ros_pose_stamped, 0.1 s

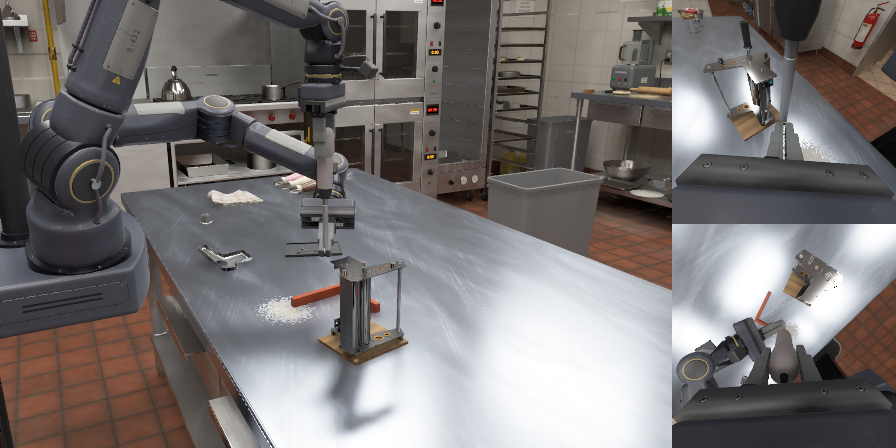R 497 -167 338, 0 0 -100, -72 -70 0, 35. L 502 -154 136, -43 -74 -51, -86 51 0, 2. Base. Camera 33 -1149 529, 43 86 -30, 89 -45 0
right_pose: {position: {x: 0.4974, y: -0.1670, z: 0.3380}, orientation: {x: 0.921, y: -0.389, z: 0.000, w: 0.002}}
right_gripper: {position: 0.0348}
left_pose: {position: {x: 0.5021, y: -0.1544, z: 0.1363}, orientation: {x: 0.432, y: -0.754, z: 0.246, w: 0.429}}
left_gripper: {position: 0.0018}
base: {forward: 0.0000, left: 0.0000, turn_left: 0.000}

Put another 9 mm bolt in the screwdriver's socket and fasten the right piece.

right_pose: {position: {x: 0.4929, y: -0.1652, z: 0.3372}, orientation: {x: 0.921, y: -0.389, z: 0.000, w: 0.001}}
right_gripper: {position: 0.0000}
left_pose: {position: {x: 0.5019, y: -0.1545, z: 0.1366}, orientation: {x: 0.432, y: -0.754, z: 0.246, w: 0.430}}
left_gripper: {position: 0.0000}
base: {forward: 0.0000, left: 0.0003, turn_left: 0.000}
